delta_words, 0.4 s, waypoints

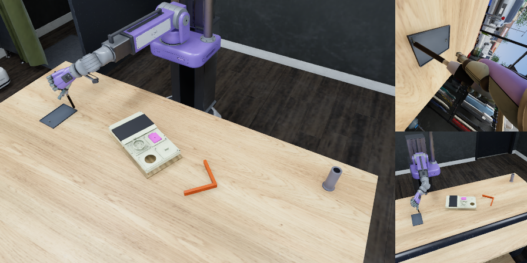R -647 879 1188, -71 43 56, -54 18 -82, 0, tips 65 96 79, 21 45 87, 5 37 82, -11 34 78, -28 41 73. Base. Camera 1021, 1 71 71, 100 -1 0

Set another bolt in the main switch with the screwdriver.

R left 52 down 36 away 2 tipnear 10 ccw 12 tipright 22t499500501i500499496m500499495r500500497l500500499 B500500500
